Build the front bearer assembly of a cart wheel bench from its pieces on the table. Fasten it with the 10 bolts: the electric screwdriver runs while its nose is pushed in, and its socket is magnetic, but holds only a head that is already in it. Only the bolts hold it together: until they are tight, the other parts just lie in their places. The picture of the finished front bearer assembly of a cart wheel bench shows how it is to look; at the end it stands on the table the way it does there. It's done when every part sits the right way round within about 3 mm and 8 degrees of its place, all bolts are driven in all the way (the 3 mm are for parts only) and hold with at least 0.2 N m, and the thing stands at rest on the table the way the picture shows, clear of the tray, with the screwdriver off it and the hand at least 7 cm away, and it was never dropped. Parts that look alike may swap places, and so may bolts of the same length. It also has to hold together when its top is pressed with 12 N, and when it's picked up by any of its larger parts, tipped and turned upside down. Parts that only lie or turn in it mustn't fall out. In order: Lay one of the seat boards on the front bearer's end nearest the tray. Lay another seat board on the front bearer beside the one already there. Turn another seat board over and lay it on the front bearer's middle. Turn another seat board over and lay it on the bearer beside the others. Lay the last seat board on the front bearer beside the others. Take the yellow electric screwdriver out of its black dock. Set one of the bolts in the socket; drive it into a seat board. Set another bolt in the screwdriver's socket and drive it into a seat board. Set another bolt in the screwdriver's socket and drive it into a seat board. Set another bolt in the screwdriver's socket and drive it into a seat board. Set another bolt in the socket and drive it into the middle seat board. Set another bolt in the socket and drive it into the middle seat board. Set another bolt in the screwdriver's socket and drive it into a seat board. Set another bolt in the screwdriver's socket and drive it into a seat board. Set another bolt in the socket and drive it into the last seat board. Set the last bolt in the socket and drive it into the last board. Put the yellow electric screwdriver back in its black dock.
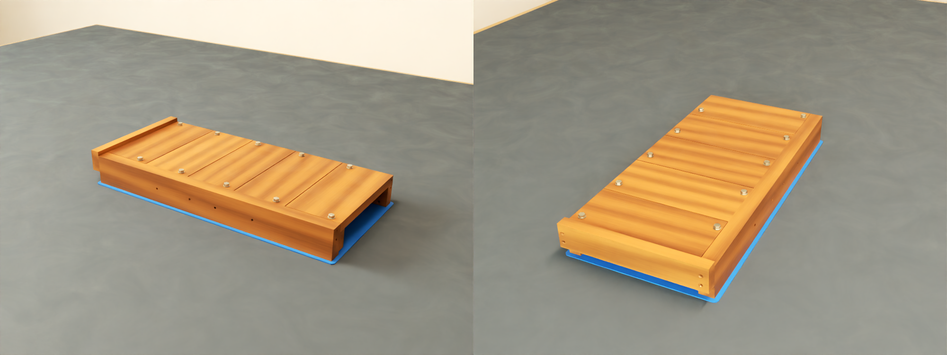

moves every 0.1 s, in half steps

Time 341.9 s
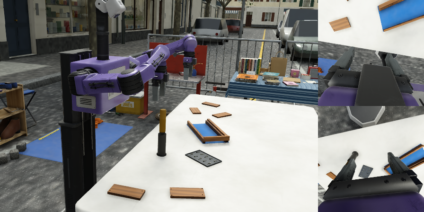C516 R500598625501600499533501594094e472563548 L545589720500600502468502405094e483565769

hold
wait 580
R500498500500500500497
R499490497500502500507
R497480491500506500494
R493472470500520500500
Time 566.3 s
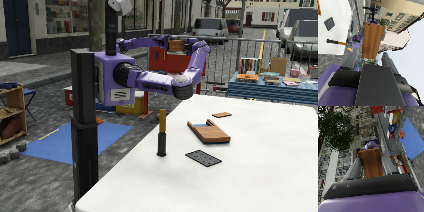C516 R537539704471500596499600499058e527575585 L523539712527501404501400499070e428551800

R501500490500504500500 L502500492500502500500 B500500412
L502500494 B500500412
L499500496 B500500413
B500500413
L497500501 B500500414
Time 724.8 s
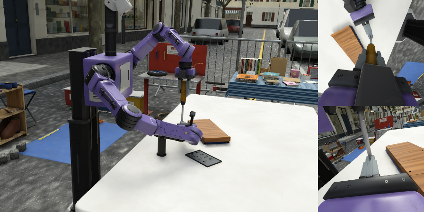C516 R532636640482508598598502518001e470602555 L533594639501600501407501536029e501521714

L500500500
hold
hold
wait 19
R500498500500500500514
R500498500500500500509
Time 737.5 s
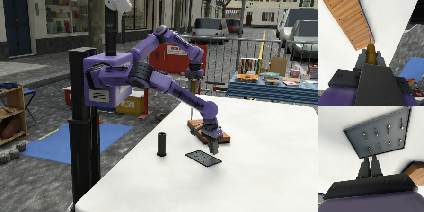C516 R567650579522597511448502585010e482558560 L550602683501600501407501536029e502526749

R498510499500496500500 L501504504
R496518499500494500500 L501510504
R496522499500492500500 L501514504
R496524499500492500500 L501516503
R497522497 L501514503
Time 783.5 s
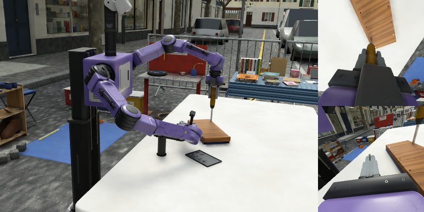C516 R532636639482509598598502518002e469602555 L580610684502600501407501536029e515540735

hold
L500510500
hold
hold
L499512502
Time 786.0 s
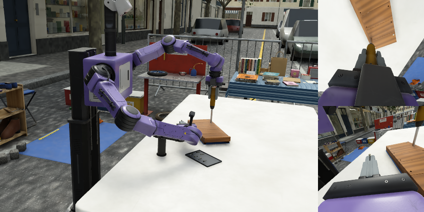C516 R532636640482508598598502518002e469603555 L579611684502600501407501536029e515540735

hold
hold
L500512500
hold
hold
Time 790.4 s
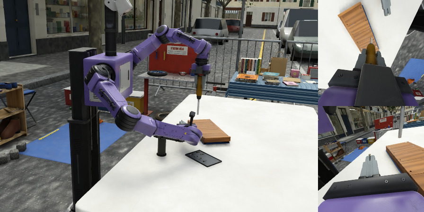C516 R532636640482508598598502518002e469603555 L554591659501600501407501536029e506525728

L415464419e475474460
L414466421
L421476426
L431488433
L448504447
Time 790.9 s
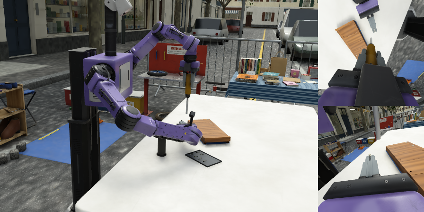C516 R532636640482508598598502518002e469603555 L537586644501600501407501536029e500520719

L463514460
L475516475
L482512486
L490506492
hold
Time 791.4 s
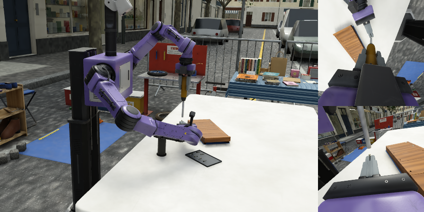C516 R532636640482508598598502518002e469603555 L533589639501600501407501536029e499520714

hold
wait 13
L499500502
L497504501
L497510501
L497514503
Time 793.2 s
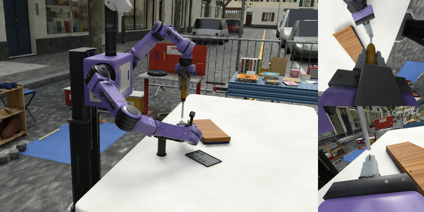C516 R532636640482508598598502518002e469603555 L533590639501600501407501536029e499520714

L497518503
L497518503
L497516503
L497514501
L499510502
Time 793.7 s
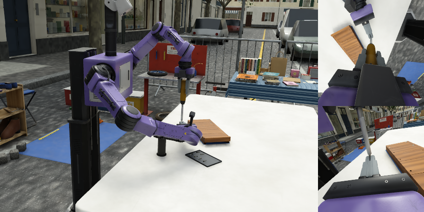C516 R532637640482508598598502518002e469603555 L532593639501600501407501536029e500520715

L499512502
L499514502
hold
L499512502
R500492500
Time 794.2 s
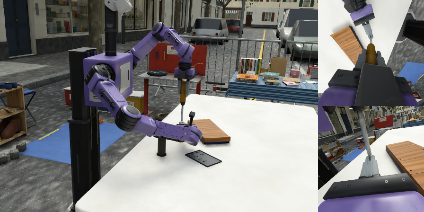C516 R532637640482509598598502517002e469603555 L532595639501600500407501536029e500520715

L499508502
hold
L497502501
L497500501
L497498501
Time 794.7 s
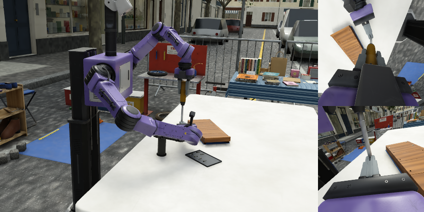C516 R532636640482509598598502517002e469603555 L532595639501600500407501536029e500520715

L499498502
L500498500
hold
hold
hold
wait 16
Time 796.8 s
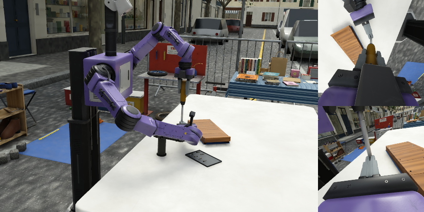C516 R532636640482508598598502518002e469603555 L532594639501600501407501536029e500520715

R500500500500500500515
R500500500500500500508
hold
hold
hold
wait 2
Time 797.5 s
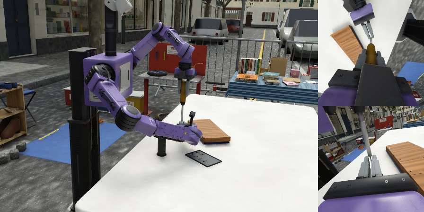C516 R532636639482508598598502518010e469603555 L532594639501600501407501536029e500520714

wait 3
R500498500 L499496502
R501498492 L499490502
R504498482 L499480502
R506498468498500508500 L507476511
R508498456492502518500 L517476525e505500525
R513500447479506537500 L532488549
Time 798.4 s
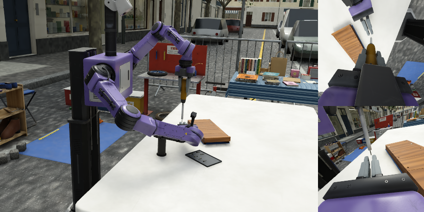C516 R533636635482509598598506517010e469602554 L533591641501600501407501536029e500520716

R516502444469510557500 L549502569
R519504447459514575500 L562514588
R519508449451520585500 L571520599
R520508452449528591500 L569524598
R522508452447534592500 L563528590
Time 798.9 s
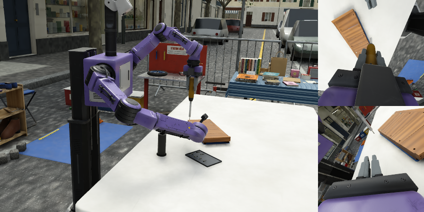C516 R537637623484529594582557496010e469592550 L546594658501600500407501536029e503522729

R523508451447540592500 L548534571
R523508451447546590500 L532536549e517522533
R521510448448552588500 L517532526
R521510448449558584500 L506524513
R521510448450562581500 L501514504
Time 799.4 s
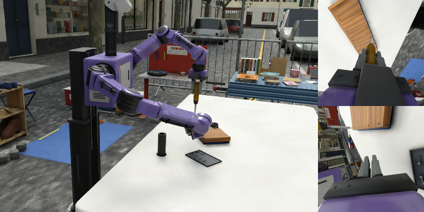C516 R542639613487555583522583449010e471582549 L553601669501600501407501536029e506526735

R521508448451568579500
R521506448450572574500
R524504447452576570500 L500498500
R524504447453580565500
R523504449455584561500
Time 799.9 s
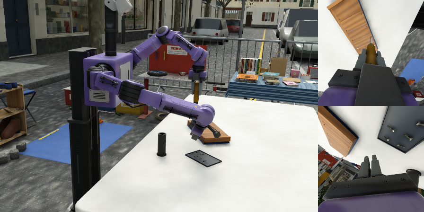C516 R547640601492576565448552432010e473572549 L553602669501600501407501536029e506527735

R521504448455588555500
R521504448456592551500
R522502446456596544500
R522502446457598541500
R523502444459602535500
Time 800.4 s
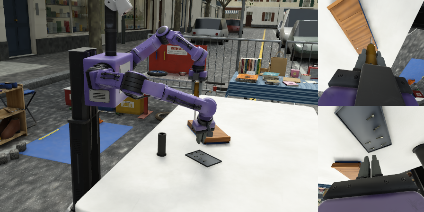C516 R551641590498591540403508476010e475564552 L553602669501600501407501536029e506527735

R521502444461604529500
R521502442461604523500
R521502444463604517500
R519508447465596512500
R514514456470584507500
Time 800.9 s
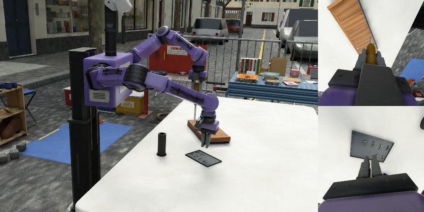C516 R556642578503599513414496550010e478558556 L553602669501600501407501536029e506527735

R511528468478562503500
R507538477485540499500
R504542489492522499500
R501536496
R500522500
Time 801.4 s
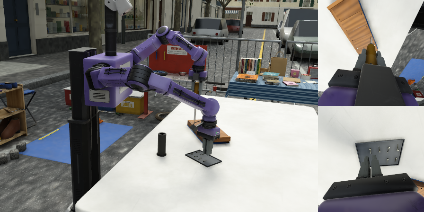C516 R558649573504600501433502574010e481560558 L553602669501600501407501536029e506527735

hold
hold
hold
R500500500
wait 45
R498502499 L499500502
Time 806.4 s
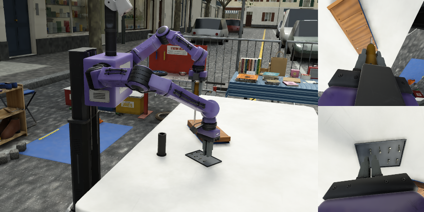C516 R558650573504600501433502574010e482561559 L553602669501600501407501536029e506527735

R498506499 L499502502
R496512499 L501508503
R497518497500502500500 L501512503
R497520497 L501514503
R497522497 L501514503
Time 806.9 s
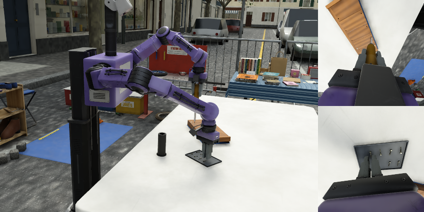C516 R557653573504600501434502575010e482562558 L554604669501600501407501536029e507527736

R497520497 L499512502
R497516497 L499510502
R498512499 L500508500
R497508501 L500506500
L500504500
